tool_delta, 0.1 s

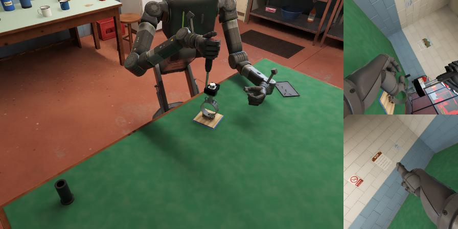R 216 428 945, 95 -8 -30, -31 -11 -94, 0, tips 65 95 80, 22 46 74, 5 42 72, -11 41 71, -29 49 74. L 347 686 978, -95 -23 -21, -21 -2 98, 4, tips 18 -33 106, 18 -60 108, 6 -44 74, -10 -40 66, -21 -39 59. Base. Camera 835, 0 64 77, 100 0 0

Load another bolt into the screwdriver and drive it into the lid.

R499500501500499500500t499500500i500500497m500502497r500501497l500500500 L500500500t500500500i500500500m500500500r500500500l500500500 B500500500
